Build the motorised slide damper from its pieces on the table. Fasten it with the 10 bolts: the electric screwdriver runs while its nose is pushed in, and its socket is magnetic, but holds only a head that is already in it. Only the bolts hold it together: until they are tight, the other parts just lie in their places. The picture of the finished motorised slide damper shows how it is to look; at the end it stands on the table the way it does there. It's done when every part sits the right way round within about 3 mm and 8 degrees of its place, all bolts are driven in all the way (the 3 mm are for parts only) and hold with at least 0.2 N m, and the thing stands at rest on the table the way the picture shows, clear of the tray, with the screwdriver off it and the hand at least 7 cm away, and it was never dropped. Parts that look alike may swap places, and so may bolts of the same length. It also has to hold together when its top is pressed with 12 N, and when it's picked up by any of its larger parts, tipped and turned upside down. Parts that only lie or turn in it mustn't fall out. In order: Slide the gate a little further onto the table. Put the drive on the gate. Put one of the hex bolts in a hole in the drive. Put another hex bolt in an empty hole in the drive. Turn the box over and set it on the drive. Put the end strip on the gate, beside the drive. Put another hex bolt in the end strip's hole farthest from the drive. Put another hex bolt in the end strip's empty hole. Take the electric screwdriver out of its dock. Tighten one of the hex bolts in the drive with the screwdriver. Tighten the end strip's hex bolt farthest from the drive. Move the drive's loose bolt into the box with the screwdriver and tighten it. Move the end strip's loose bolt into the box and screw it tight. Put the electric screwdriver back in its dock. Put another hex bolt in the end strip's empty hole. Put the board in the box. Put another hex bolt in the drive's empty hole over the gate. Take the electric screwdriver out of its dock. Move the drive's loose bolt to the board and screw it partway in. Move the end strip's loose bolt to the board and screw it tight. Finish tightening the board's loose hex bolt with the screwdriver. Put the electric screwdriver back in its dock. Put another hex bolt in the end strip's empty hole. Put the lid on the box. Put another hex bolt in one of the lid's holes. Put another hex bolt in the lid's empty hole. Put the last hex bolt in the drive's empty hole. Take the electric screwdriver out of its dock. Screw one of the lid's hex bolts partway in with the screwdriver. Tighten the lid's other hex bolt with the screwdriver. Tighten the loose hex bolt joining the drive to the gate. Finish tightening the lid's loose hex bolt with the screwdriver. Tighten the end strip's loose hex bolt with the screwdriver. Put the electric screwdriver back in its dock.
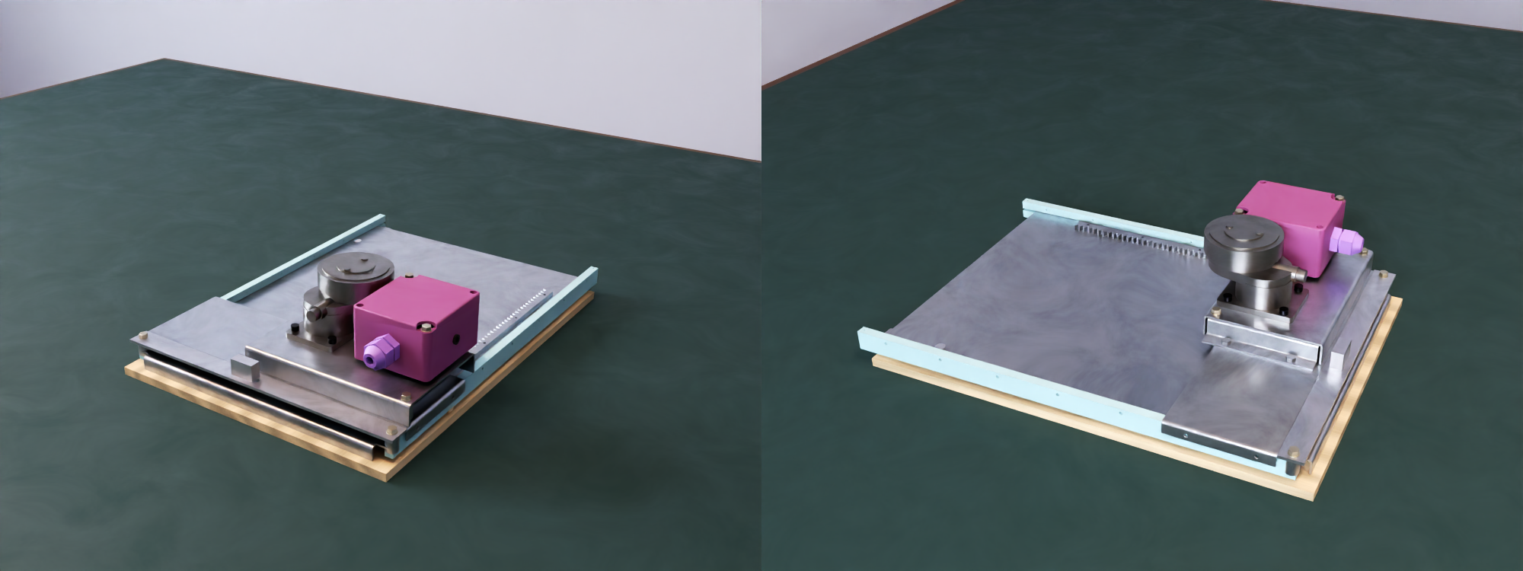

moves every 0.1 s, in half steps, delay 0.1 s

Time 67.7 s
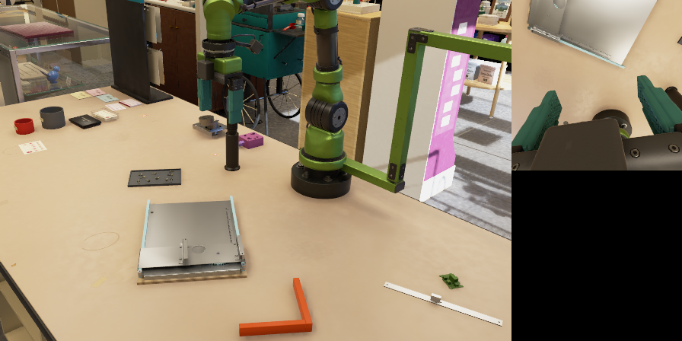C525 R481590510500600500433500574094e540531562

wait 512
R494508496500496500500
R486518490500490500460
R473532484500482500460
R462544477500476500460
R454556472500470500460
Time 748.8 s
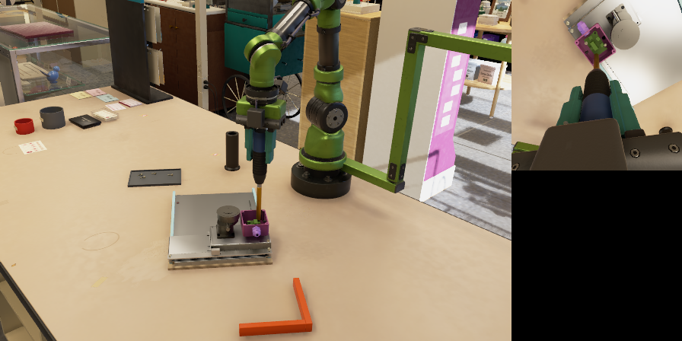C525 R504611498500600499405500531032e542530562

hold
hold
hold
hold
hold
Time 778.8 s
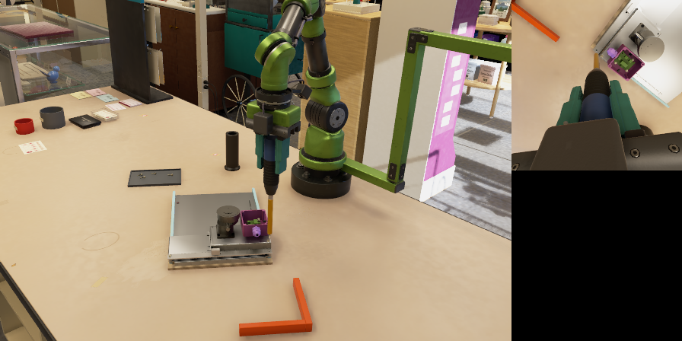C525 R510606477500600500417500555032e529534551

R498486501
R495474504
R487456511
R474450524
R454468546
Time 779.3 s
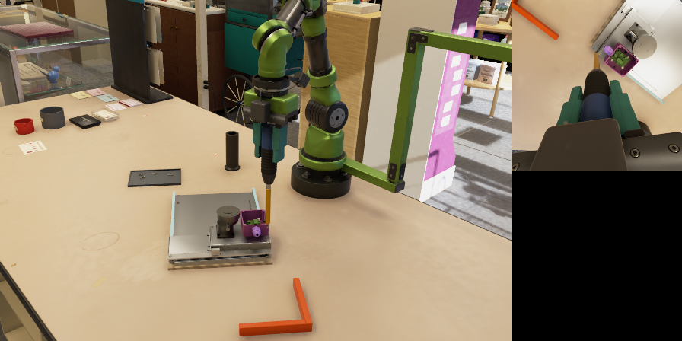C525 R507598479501600500417501555032e530534552

R449500554500498500500
R468538535
R488558513501500502500
R497546503
R501524502
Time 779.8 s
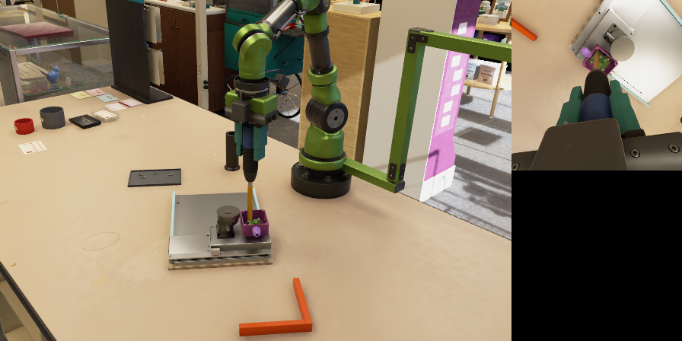C525 R499605487500600500416500555032e532533556

R503510501
hold
hold
hold
hold
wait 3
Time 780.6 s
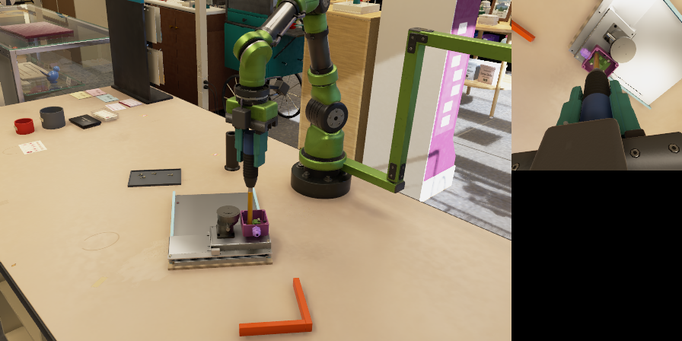C525 R499607487500600500416500555032e532533556

hold
hold
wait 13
R498500501
R498502501502500499500
hold
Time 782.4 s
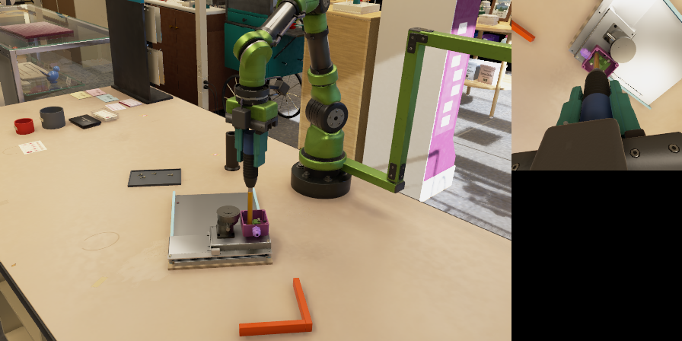C525 R499607487500600500416500555032e532533556

hold
hold
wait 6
R500500500
R500504500
R500506500
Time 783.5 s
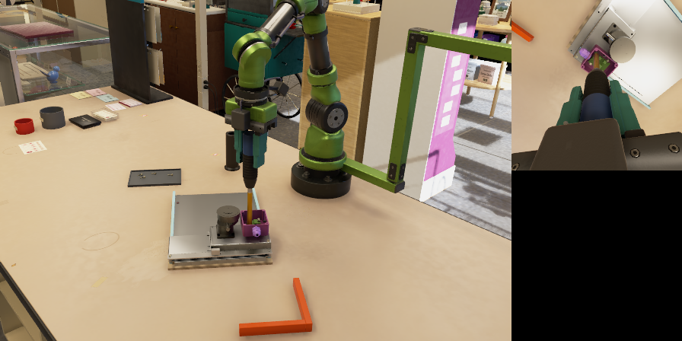C525 R499608488500600501416500555032e531533556

hold
R500500500
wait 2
R500500500
hold
R500502500
R500504500
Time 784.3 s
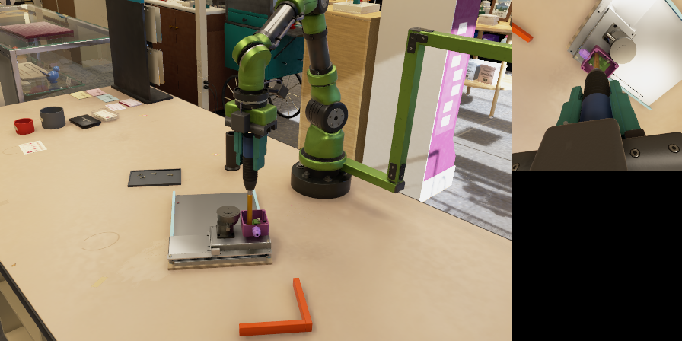C525 R499609488500600501416500555032e531533556

R500504500
R500502500
R500504500
hold
R500498500
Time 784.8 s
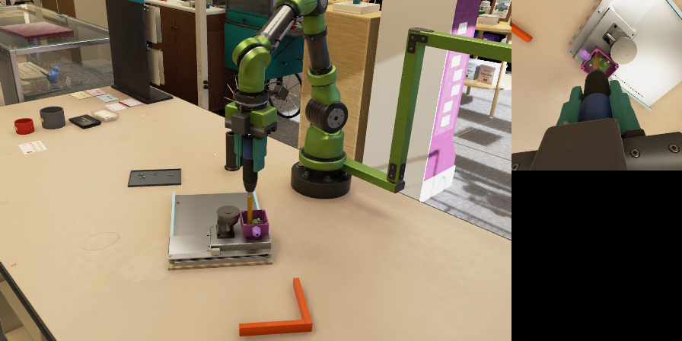C525 R499610487500600501416500555032e530533555

hold
hold
hold
hold
hold
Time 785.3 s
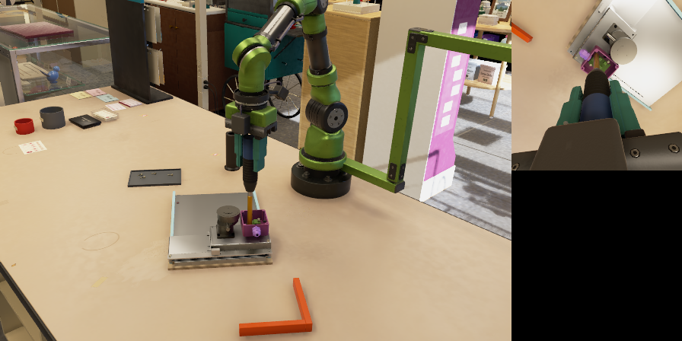C525 R499610487500600501416500555032e531533555

hold
hold
hold
hold
hold
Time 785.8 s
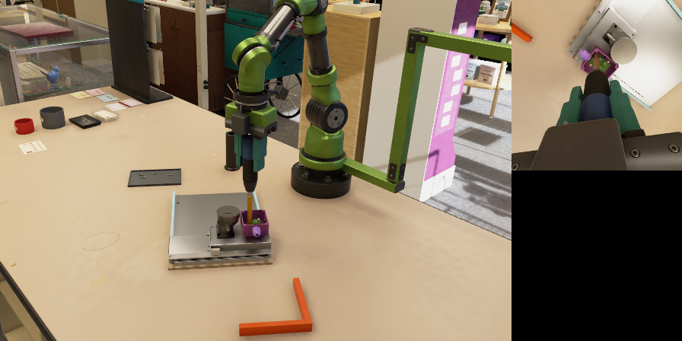C525 R499610487500600501416500555032e530533555

R500502500
R498504501
R498508501
R500510500
hold
R500508500
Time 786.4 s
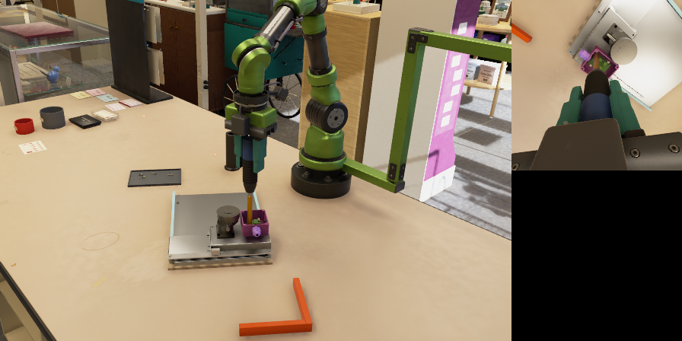C525 R499610487500600501416500555032e530533555

hold
hold
hold
R501508502
hold
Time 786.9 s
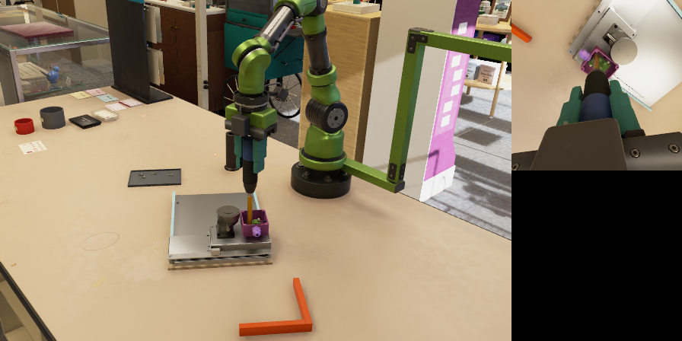C525 R499611487500600501416500555032e530533555

hold
hold
R498508501
hold
hold
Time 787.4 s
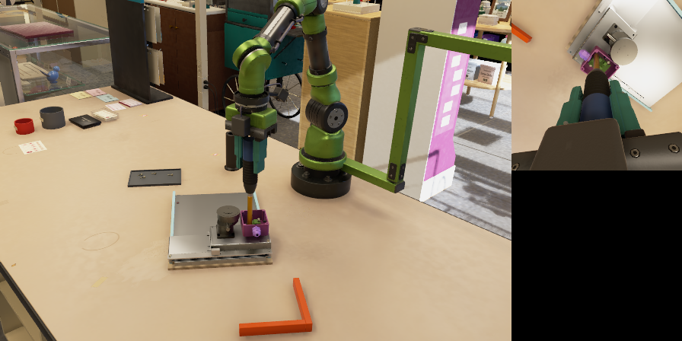C525 R499611487500600501416500555032e530533555

hold
hold
hold
hold
R500508500
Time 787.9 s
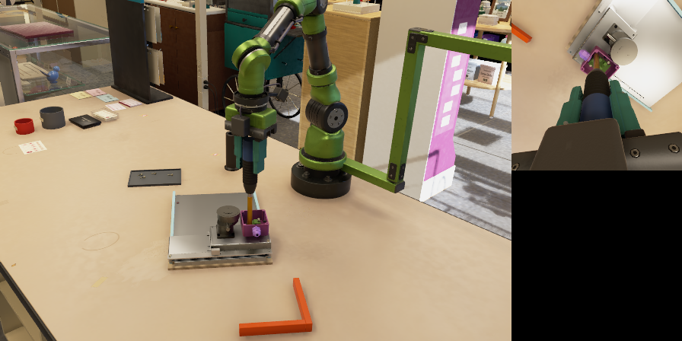C525 R499611487501600501416500555032e530533555

hold
hold
hold
R500508500
hold
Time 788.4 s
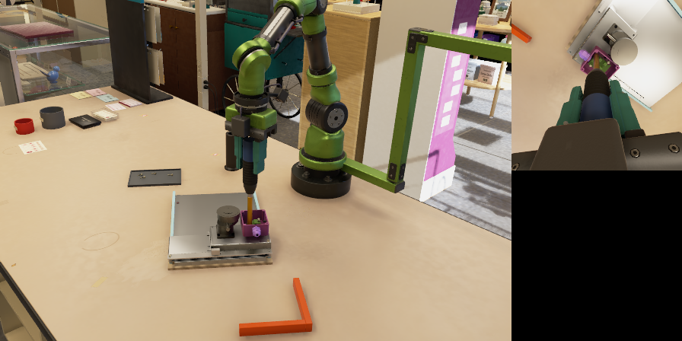C525 R499611487500600501416500555032e530533555

hold
hold
hold
hold
hold
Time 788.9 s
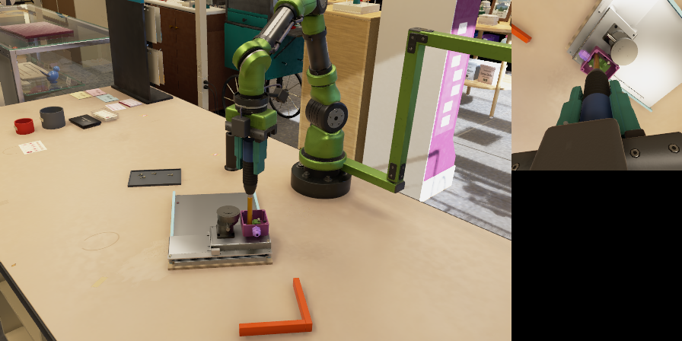C525 R499611487500600501416500555032e530533555

hold
hold
R498508501
hold
R499508503
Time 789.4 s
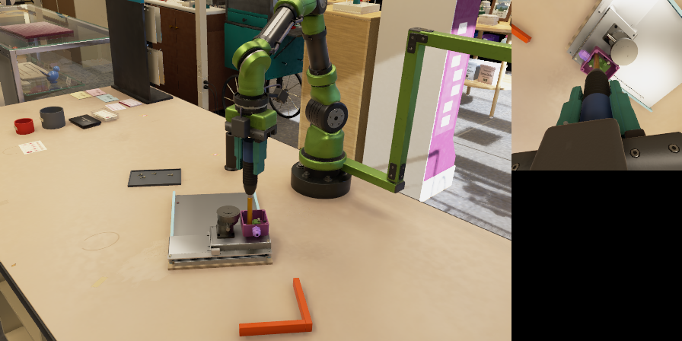C525 R499611487500600501416500555032e530533555

hold
R500508500
hold
hold
hold
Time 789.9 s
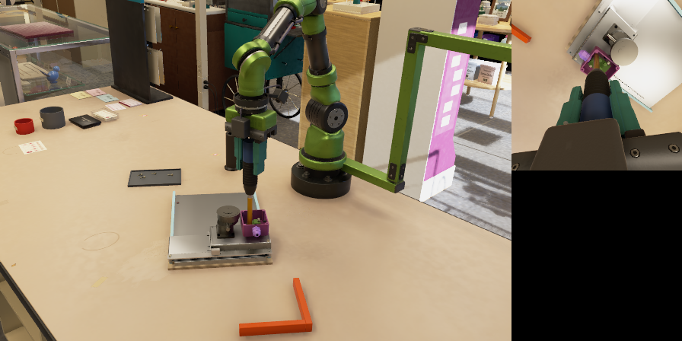C525 R499612487500600501416500555032e530533555

R501508502
hold
hold
hold
hold
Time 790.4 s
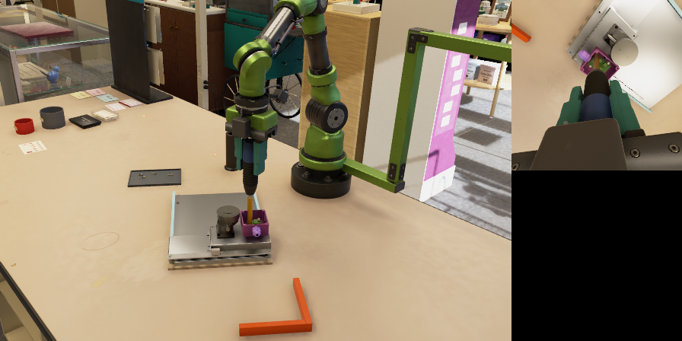C525 R499612487500600501416500554032e530533555

R500508500
hold
hold
hold
hold
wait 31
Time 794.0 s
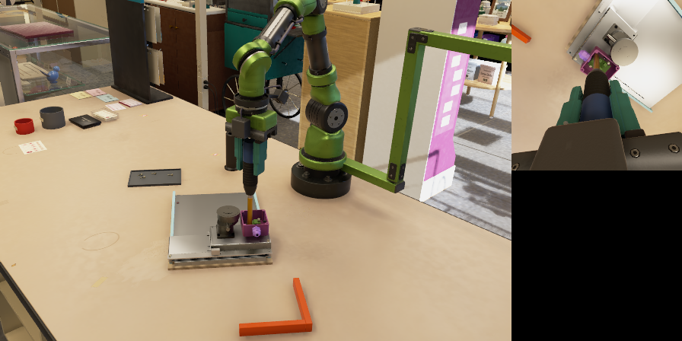C525 R499612487500600501416500555032e530533555

hold
hold
hold
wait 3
R501500502
R501490502
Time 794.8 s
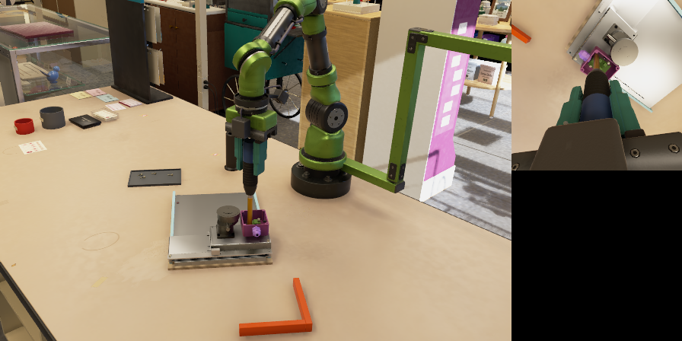C525 R499612487500600501416500555032e530533555

R501472502
R501446502
R510440524
R528452556498500501500
R531488559
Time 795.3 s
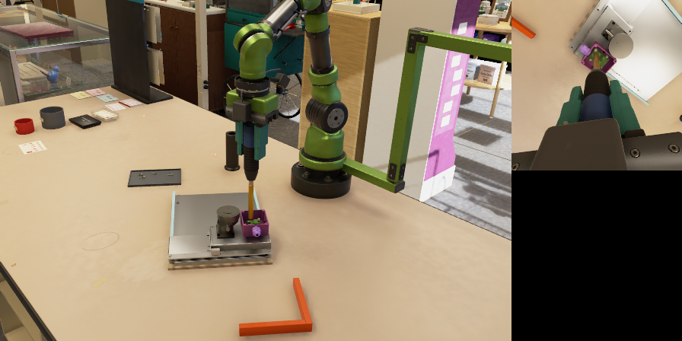C525 R500602490500600501416500555032e535532558

R521534535
R509550514
R503536503
R501516502
hold
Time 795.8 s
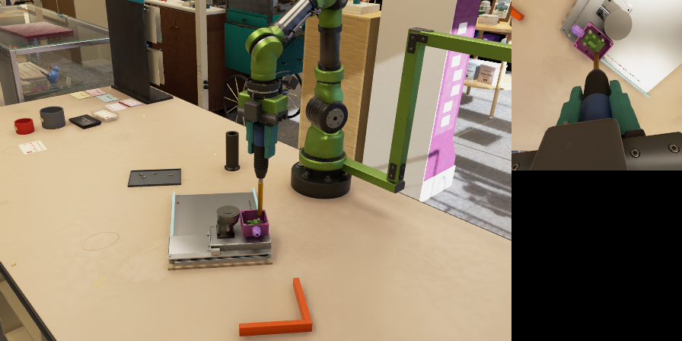C525 R504608498500600500416500555032e543530563

hold
hold
hold
hold
hold
R500500500
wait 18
R498500501498500501500
R496502501
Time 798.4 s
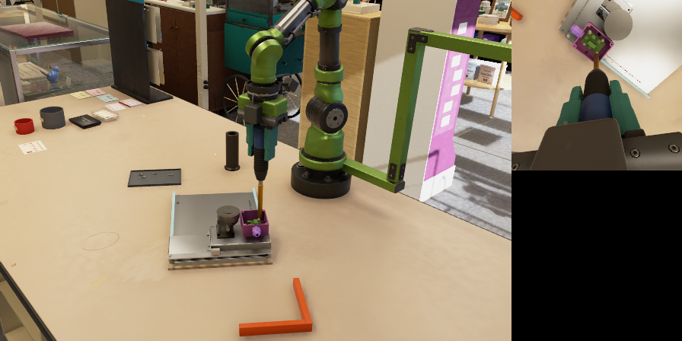C525 R504609499500600500416500555032e543530563

R496502501498500501500
hold
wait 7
R500500500
hold
R499498496499500498500
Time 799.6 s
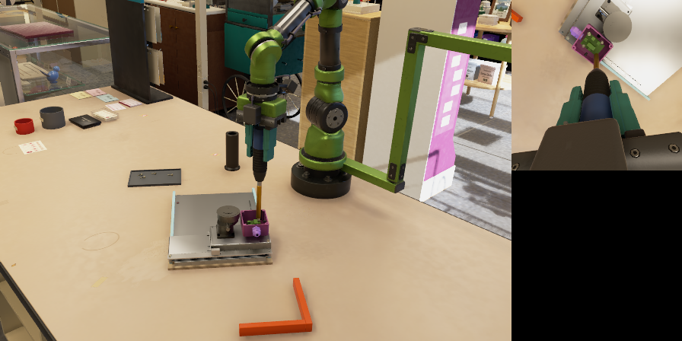C525 R504609499500600499416500555032e544530563

R496498495501500497500
hold
hold
hold
hold
hold
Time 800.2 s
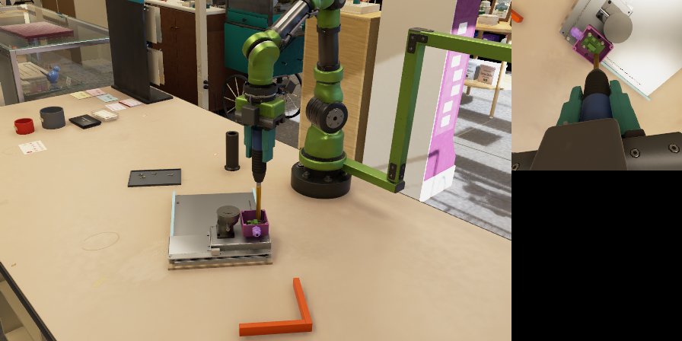C525 R503609498501600499416501555032e542530562

hold
hold
hold
hold
hold
hold
hold
R501498502
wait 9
R500500500
R500504500
R500504500
R500502500
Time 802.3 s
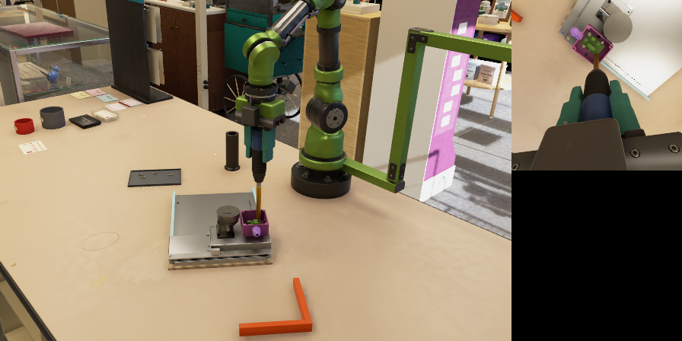C525 R503610498501600499416501555032e542530562

R498504501
hold
R500504500
R500504500
R500506500
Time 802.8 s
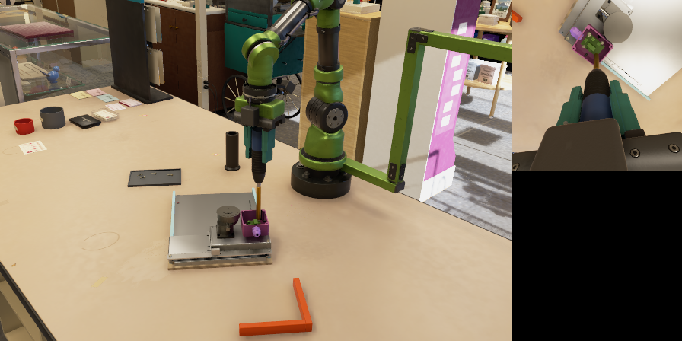C525 R503610498501600499416501555032e542530562

hold
R500508500
R500510500
R500510500
hold
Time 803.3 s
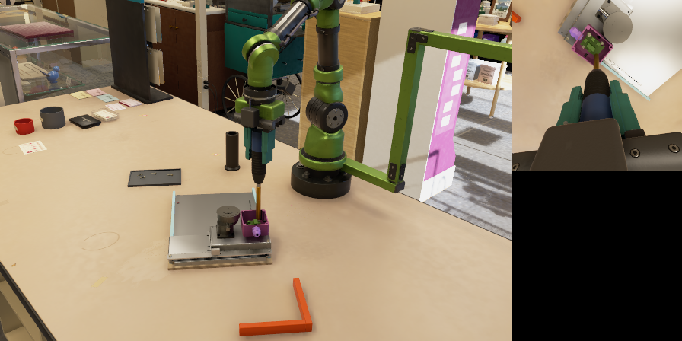C525 R503611498501600500416501555032e542530562

hold
hold
hold
R500506500
hold
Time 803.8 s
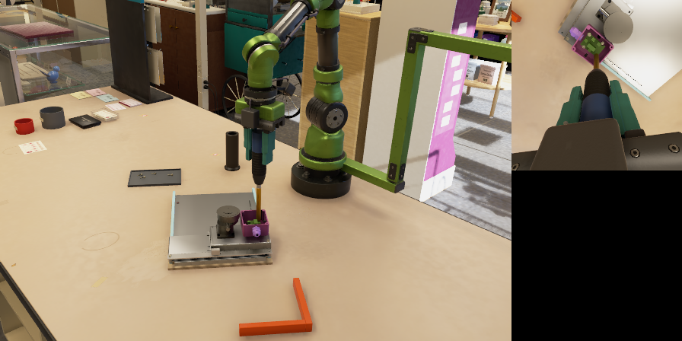C525 R503611498501600500416501555032e542530562

R498506501
R498508501
hold
hold
hold
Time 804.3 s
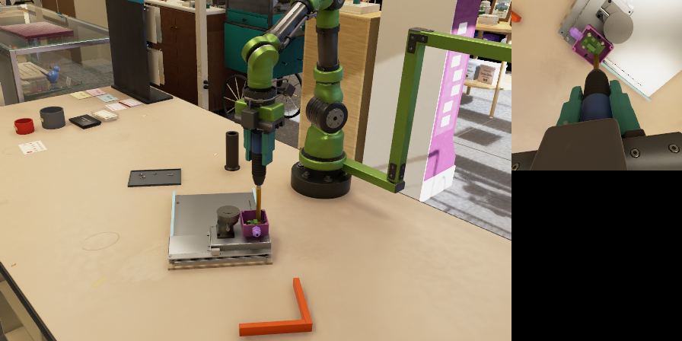C525 R503611498501600499416501555032e541530562

hold
hold
hold
R501506502
hold
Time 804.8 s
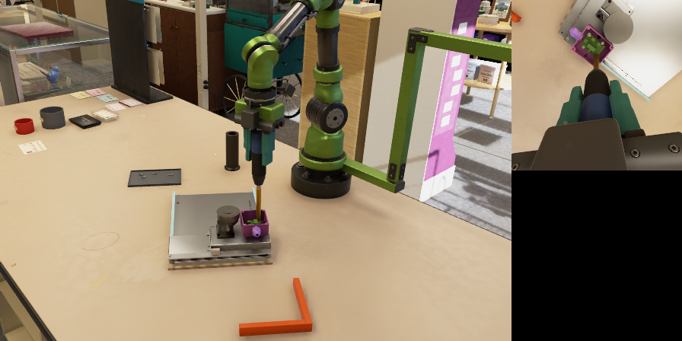C525 R503611498501600499416501555032e541530562

R500506500
hold
R500508500
hold
R498506501
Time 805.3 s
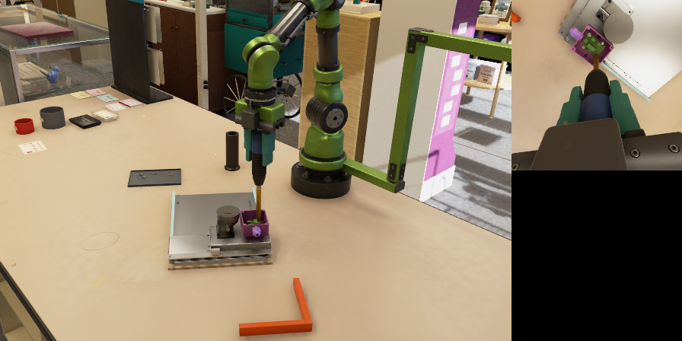C525 R503612498501600499416501555032e542530562

hold
hold
hold
hold
hold
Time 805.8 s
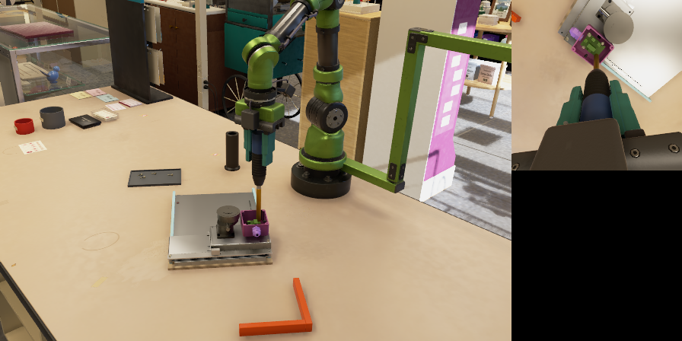C525 R503612498501600499416501555032e541530562

hold
hold
hold
hold
hold
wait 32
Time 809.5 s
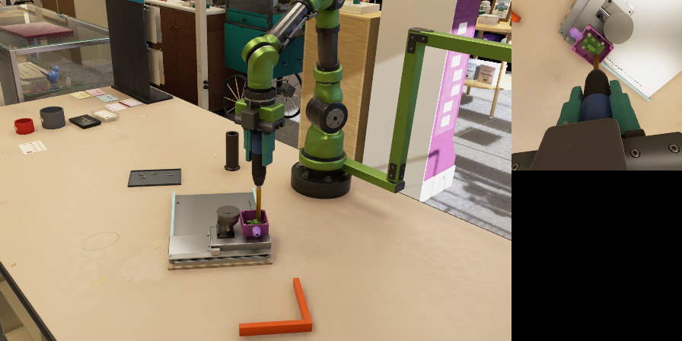C525 R503612498501600499416501555032e541530562

hold
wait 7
R498500501
R498494501
R501490502
R501478502
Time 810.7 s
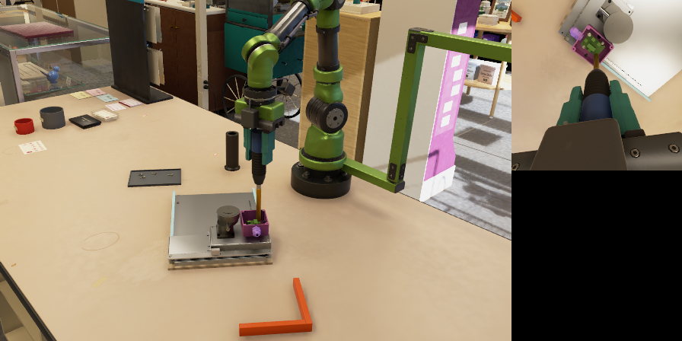C525 R503611498501600499416501555032e542530562

R500456500
R499446498
R499450498
R500462500
R500480500
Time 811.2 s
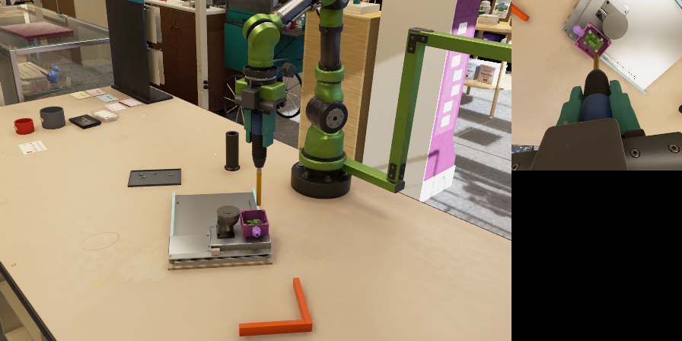C525 R503600498501600499416501555032e544530563

hold
hold
hold
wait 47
R499496504
R498490513500502500500
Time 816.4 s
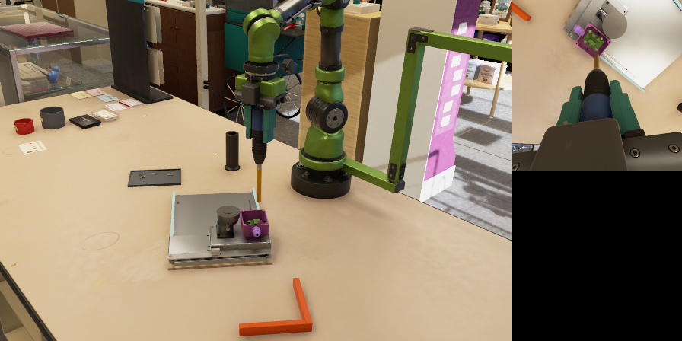C525 R503598499501600499416501555032e545530564

R495486534500504500500
R488484557500504500500
R485486577500506500500
R482488593500508500500
R481488602502508499500
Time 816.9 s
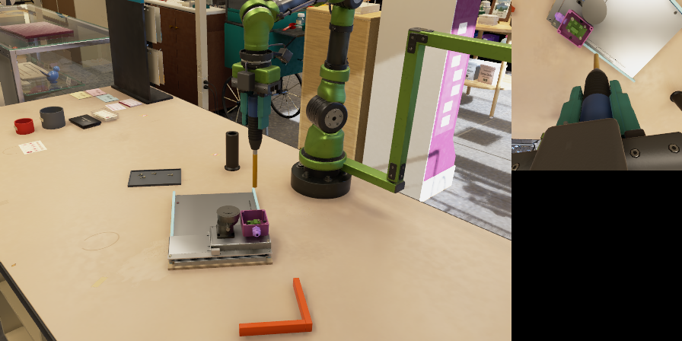C525 R500595513501600499419501558032e553530568

R479488605502508499500
R479488605503508501500
R482490606503508501500
R481488604502508499500e527506499
R482486601500508500500
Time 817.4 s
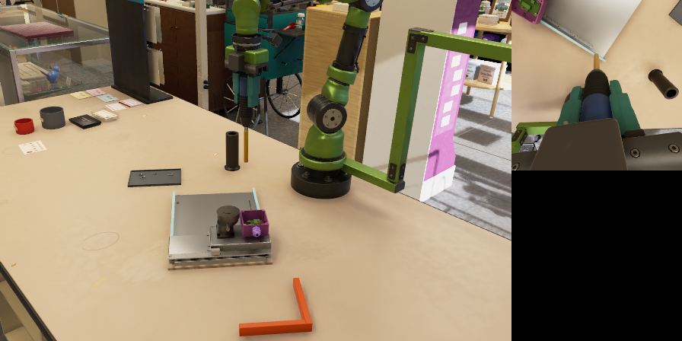C525 R495592542500600499423501564032e565532572

R481488602500508500500
R479492605503508501500
R477494605503508501500
R478494607502508499500
R478496607502508499500
